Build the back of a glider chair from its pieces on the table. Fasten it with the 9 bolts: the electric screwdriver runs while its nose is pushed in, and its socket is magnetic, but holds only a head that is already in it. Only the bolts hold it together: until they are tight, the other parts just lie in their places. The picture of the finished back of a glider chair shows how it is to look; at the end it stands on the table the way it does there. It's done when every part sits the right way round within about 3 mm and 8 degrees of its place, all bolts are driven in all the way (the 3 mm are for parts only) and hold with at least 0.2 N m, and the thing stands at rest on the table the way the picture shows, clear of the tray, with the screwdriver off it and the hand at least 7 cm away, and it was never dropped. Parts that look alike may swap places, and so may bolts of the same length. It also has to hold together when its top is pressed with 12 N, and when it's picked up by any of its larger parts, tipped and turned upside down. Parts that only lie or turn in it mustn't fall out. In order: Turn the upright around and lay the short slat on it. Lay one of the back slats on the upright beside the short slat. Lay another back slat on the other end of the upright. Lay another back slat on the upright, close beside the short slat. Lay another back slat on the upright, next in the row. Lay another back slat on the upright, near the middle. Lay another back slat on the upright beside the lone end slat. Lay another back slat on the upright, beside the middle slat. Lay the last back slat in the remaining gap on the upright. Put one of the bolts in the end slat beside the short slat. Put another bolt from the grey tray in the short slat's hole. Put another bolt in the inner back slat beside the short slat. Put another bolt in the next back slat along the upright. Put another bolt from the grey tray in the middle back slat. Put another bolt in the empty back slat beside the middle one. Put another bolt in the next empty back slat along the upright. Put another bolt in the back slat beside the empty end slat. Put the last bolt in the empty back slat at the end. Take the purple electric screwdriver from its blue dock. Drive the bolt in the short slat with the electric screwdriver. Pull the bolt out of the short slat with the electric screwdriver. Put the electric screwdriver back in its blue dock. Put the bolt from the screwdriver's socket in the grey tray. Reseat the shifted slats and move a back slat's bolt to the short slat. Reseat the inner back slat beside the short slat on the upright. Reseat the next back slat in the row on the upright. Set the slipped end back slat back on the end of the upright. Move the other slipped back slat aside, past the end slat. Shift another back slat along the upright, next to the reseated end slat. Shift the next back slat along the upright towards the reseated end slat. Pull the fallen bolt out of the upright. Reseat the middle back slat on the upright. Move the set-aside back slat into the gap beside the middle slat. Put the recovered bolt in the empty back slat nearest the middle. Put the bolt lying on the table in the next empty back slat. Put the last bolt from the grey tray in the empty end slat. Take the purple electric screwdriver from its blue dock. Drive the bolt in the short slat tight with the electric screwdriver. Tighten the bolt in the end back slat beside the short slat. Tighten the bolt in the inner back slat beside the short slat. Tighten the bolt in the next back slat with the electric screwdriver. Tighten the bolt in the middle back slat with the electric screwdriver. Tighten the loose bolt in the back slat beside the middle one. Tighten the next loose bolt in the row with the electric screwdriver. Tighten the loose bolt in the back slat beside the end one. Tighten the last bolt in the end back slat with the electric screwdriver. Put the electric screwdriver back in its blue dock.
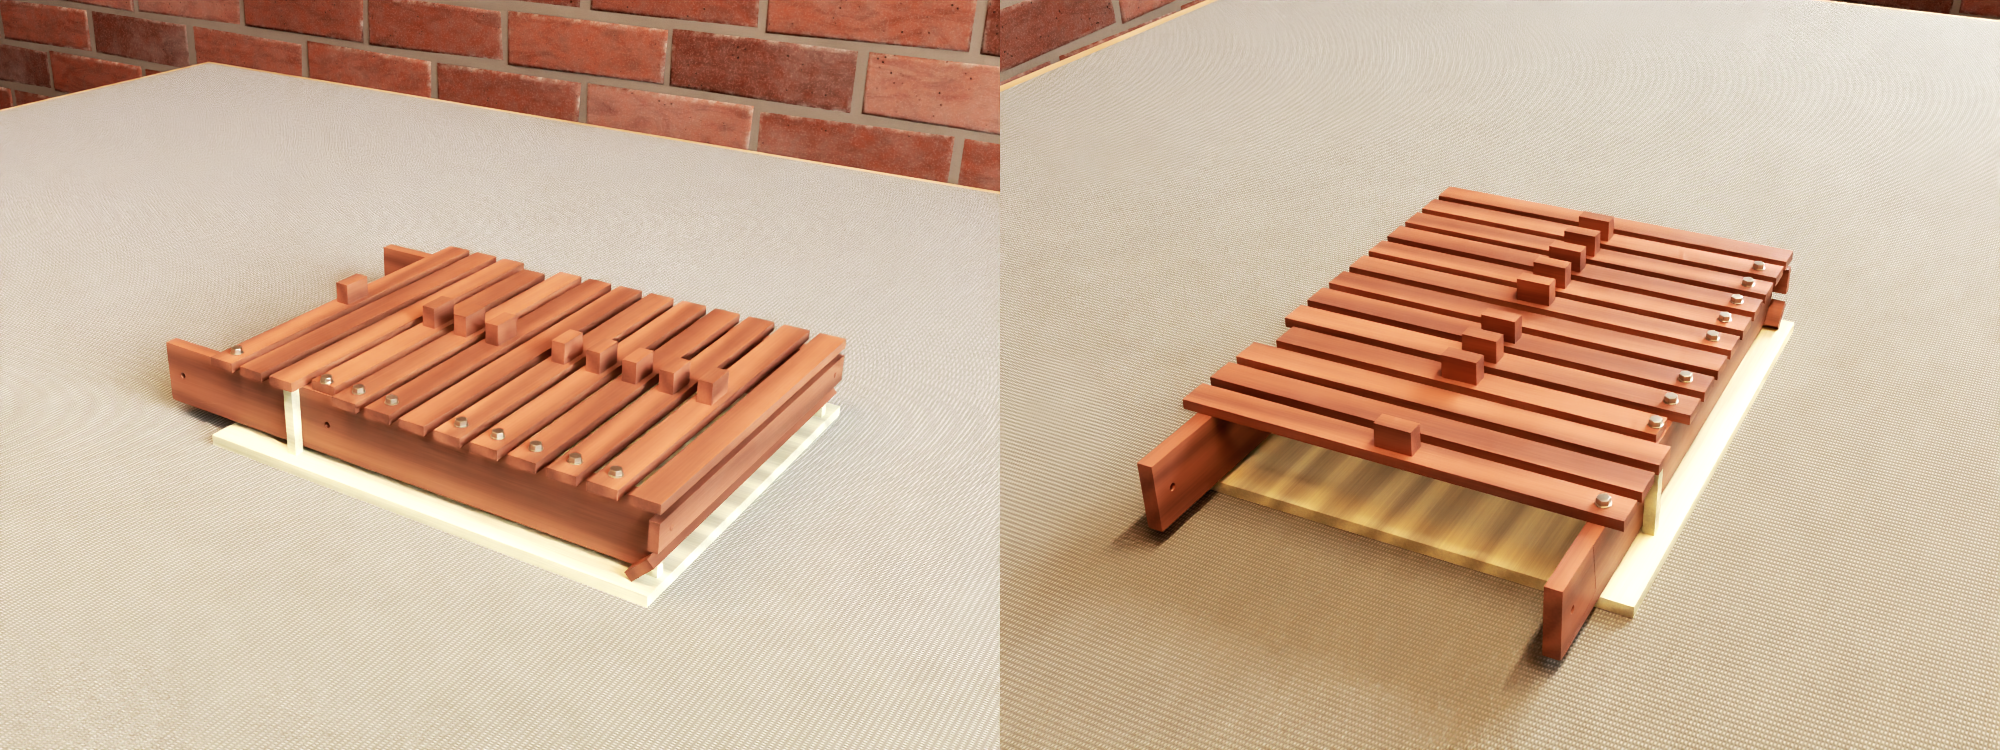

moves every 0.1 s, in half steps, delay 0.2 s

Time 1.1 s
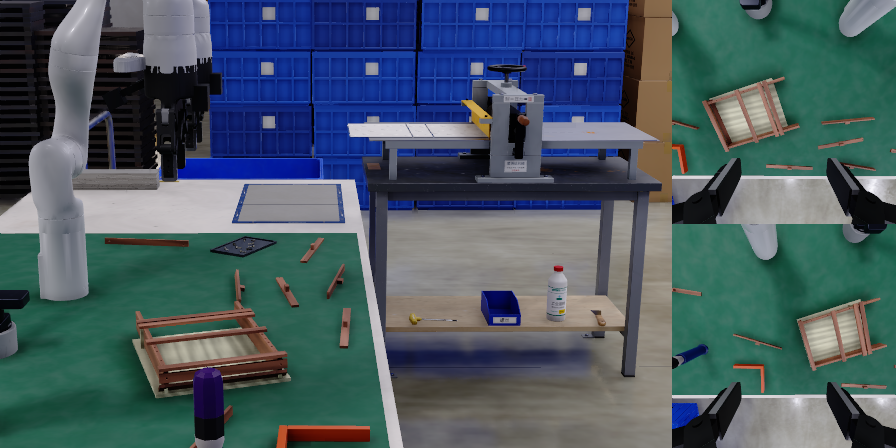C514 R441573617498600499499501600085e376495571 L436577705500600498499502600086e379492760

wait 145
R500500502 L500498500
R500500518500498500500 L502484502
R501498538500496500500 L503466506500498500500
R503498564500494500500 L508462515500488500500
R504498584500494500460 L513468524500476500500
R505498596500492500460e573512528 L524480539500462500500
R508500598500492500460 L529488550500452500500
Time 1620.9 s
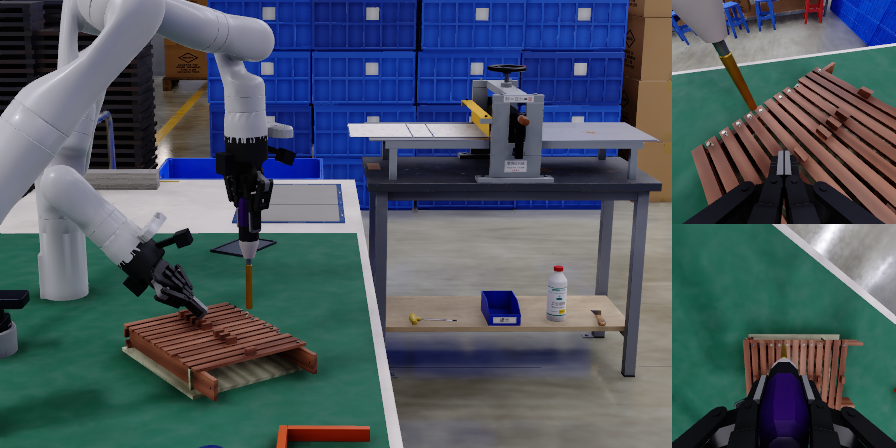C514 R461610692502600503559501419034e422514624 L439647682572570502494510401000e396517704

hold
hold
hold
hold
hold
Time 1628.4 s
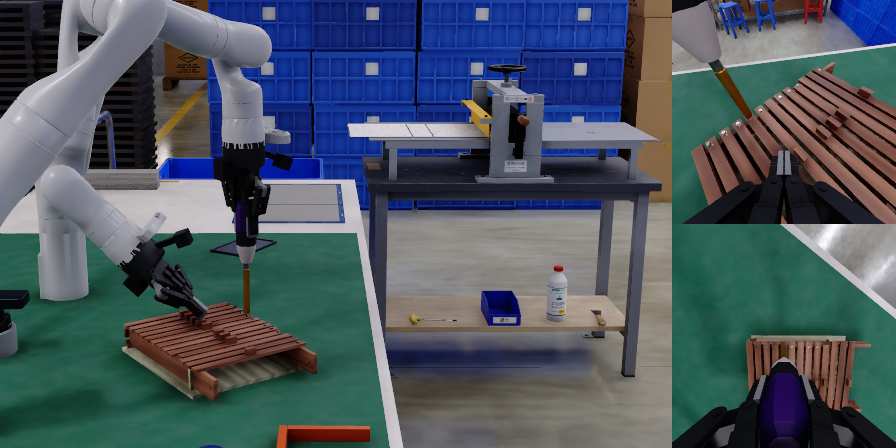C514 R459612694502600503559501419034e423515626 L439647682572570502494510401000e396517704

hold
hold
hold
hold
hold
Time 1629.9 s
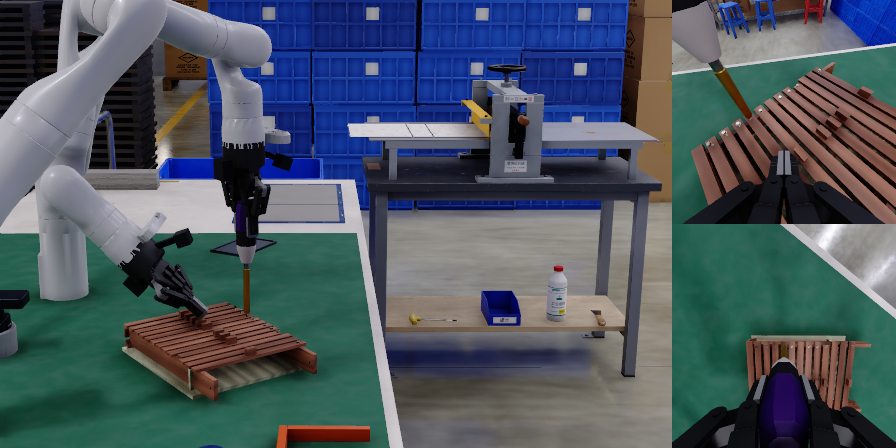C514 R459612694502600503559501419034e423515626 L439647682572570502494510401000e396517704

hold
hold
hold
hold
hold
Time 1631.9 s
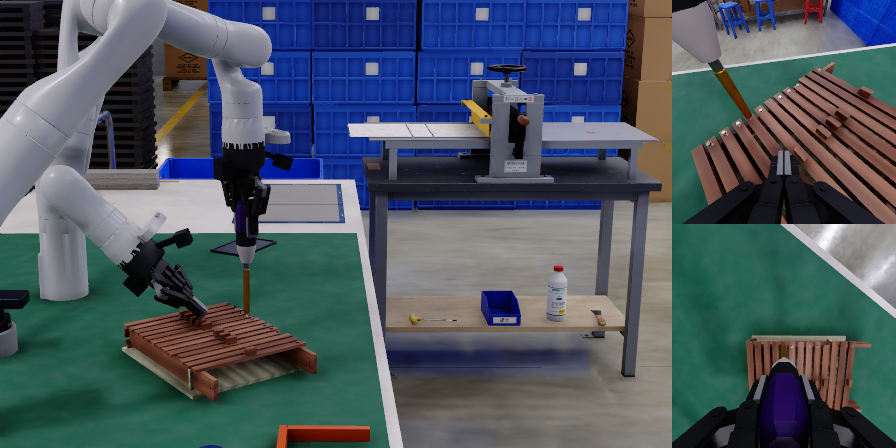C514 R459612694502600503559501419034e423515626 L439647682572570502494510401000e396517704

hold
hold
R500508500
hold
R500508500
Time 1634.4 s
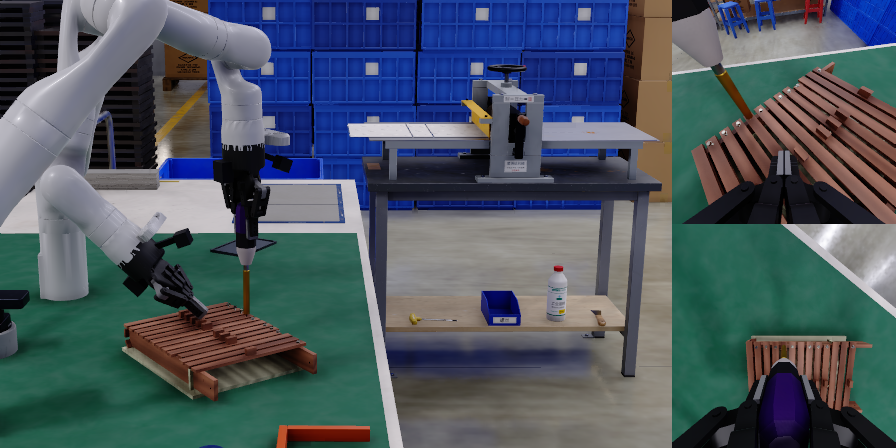C514 R459613695502600503559501419034e423515627 L438647682572570502494510401000e396517704

hold
hold
hold
hold
hold
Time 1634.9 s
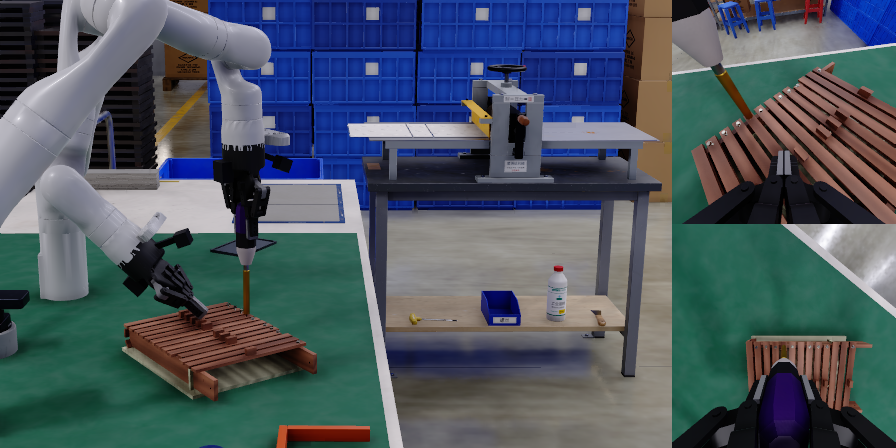C514 R459613695502600503559501419034e423515627 L438647682572570502494510401000e396517704

hold
hold
hold
hold
hold
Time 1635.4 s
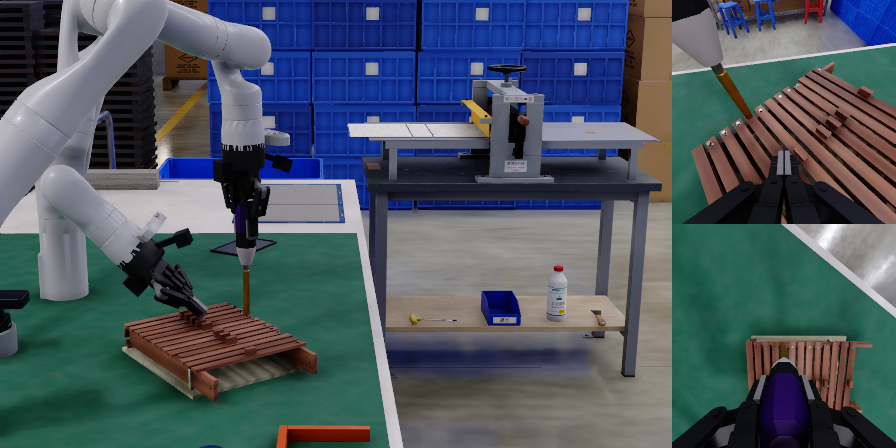C514 R459613695502600503559501419034e423515627 L438647682572570502494510401000e396517704

hold
L500510502
hold
hold
hold
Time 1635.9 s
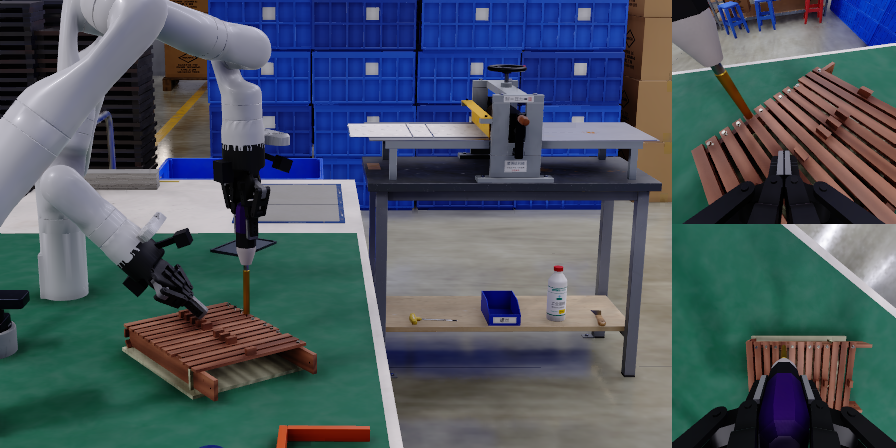C514 R459613695502600503559501419034e423515627 L438647682572570502494510401000e396517704

hold
hold
hold
hold
hold
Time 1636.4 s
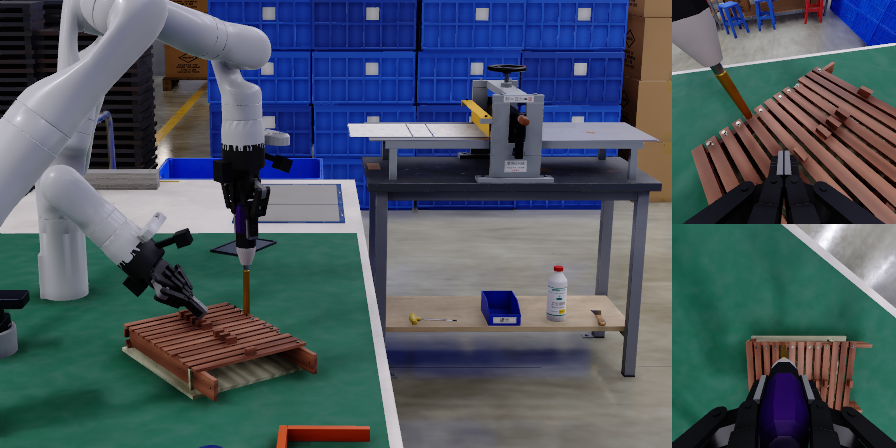C514 R459613695502600503559501419034e423515627 L438647682572570502494510401000e396517704

hold
hold
hold
hold
hold
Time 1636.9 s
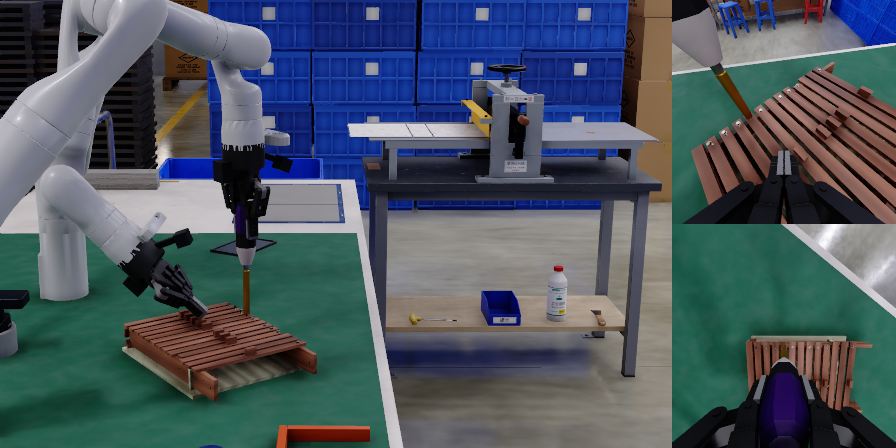C514 R459613695502600503559501419034e423515627 L438647682572570502494510401000e396517704

hold
hold
hold
hold
hold
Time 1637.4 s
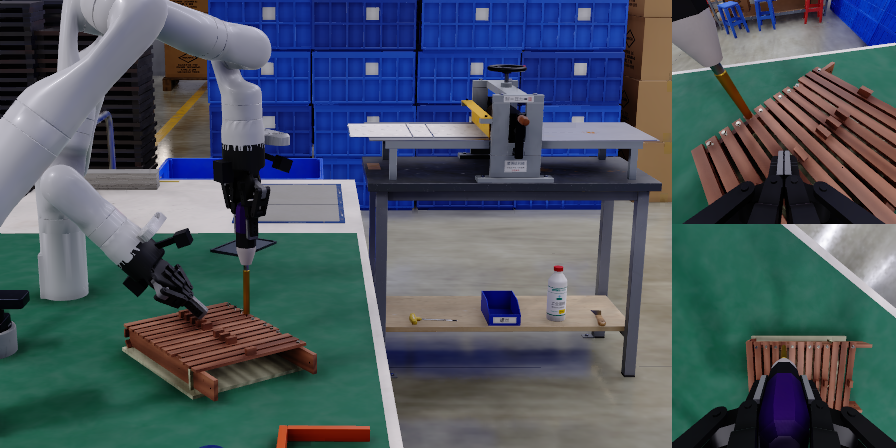C514 R459613695502600503559501419034e423515627 L438647682572570502494510401000e396517704

hold
hold
hold
hold
hold
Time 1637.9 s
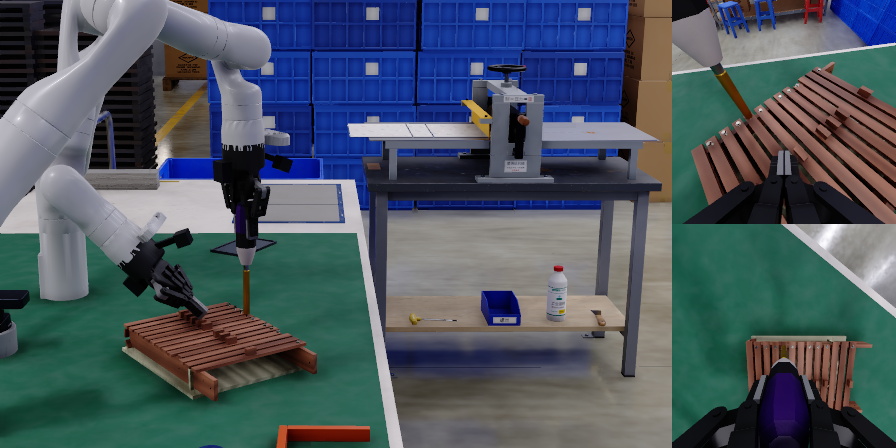C514 R459613695502600503559501419034e423515627 L438647682572570502494510401000e396517704

hold
hold
hold
hold
hold
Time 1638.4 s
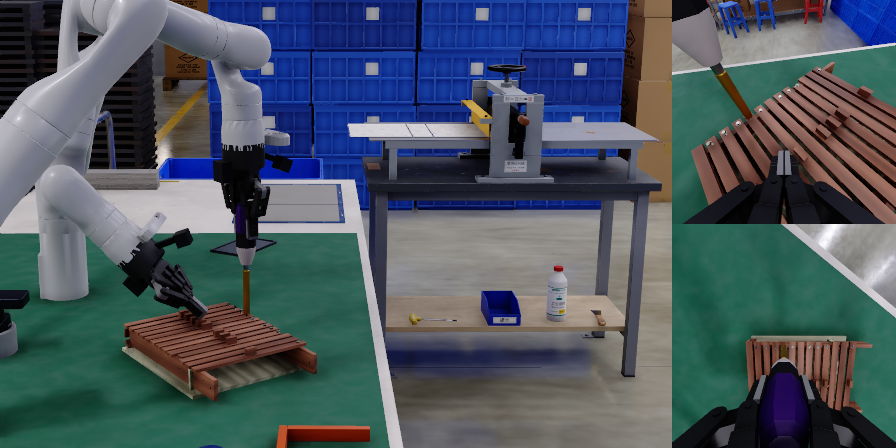C514 R459613695502600503559501419034e423515627 L438647682572570502494510401000e396517704

hold
hold
hold
hold
hold
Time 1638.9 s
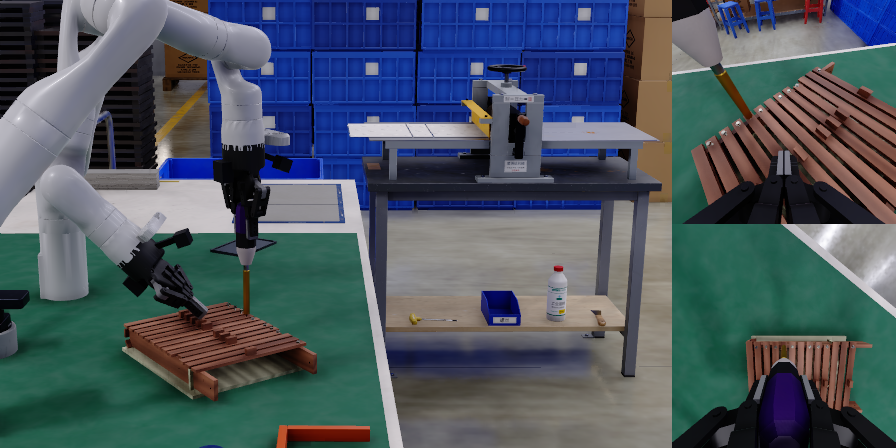C514 R459613695502600503559501419034e423515627 L438647682572570502494510401000e396517704

hold
hold
hold
hold
L501508504
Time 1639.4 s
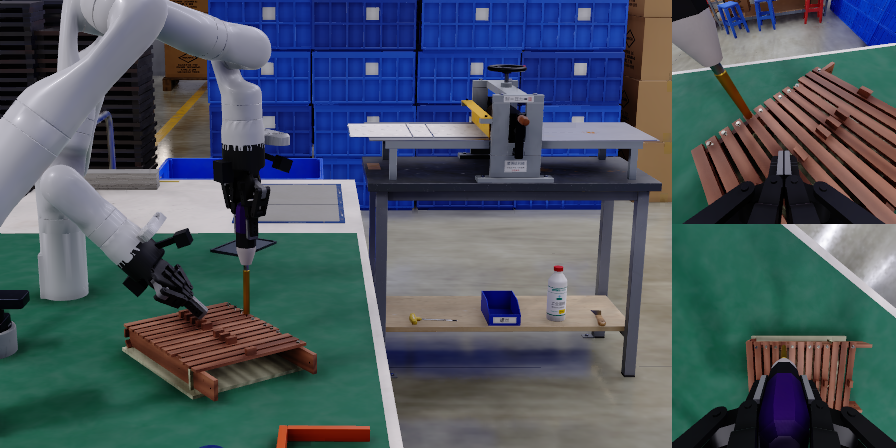C514 R459613695502600503559501419034e423515627 L438647682572570502494510401000e396517704

L499504504
R500508498 L499502504
hold
L500502502
hold
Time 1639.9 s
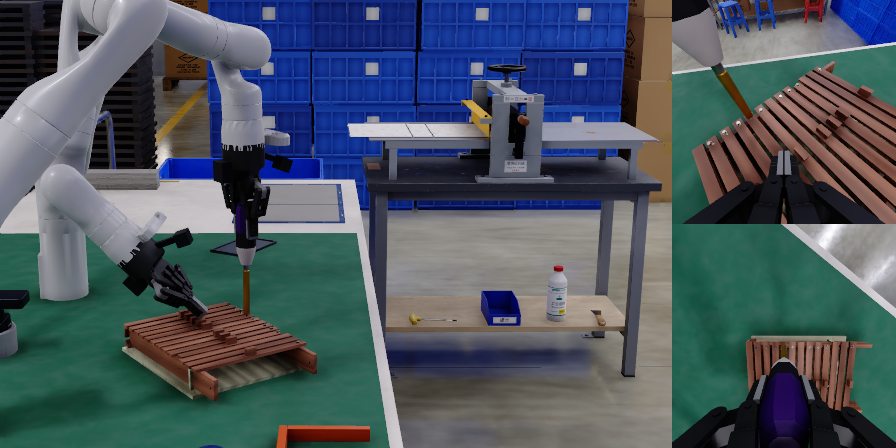C514 R459613695502600503559501419034e423515627 L438647682571570502494510401000e396517704

R500508500
hold
hold
R500510500
hold
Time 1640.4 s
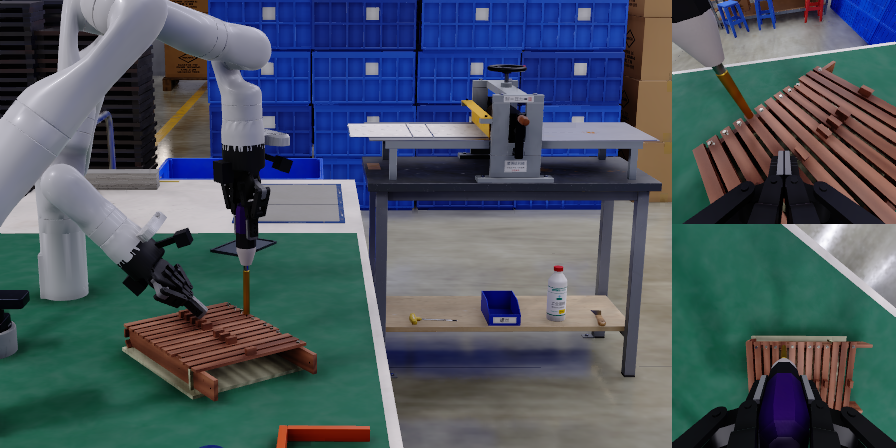C514 R459613694502600503559501419034e423515626 L438647682571570502493510401000e396517704

hold
hold
R500510500
hold
hold
